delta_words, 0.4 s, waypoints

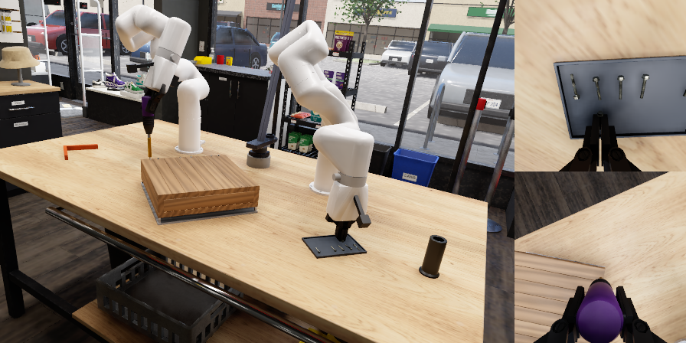R -327 243 1216, -30 92 -24, -58 2 82, 36. L 279 493 926, 0 100 2, -97 1 -25, 2. Camera 522, 3 34 94, 100 -9 0

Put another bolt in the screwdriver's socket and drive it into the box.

R down 6 tipaway 0 close 36 L left 2 up 18 cw 1 tipleft 1 close 2
